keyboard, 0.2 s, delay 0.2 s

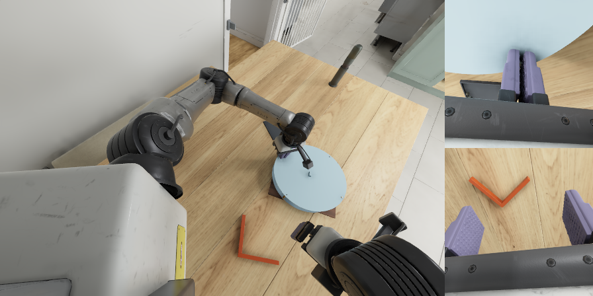R 199 401 -12, 12 98 12, 70 0 -71, 94. L 243 612 325, -1 100 0, -97 -1 -23, 5. Base. Camera 675, 0 87 50, 100 0 0

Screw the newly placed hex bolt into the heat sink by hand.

L> f1 e23 x5
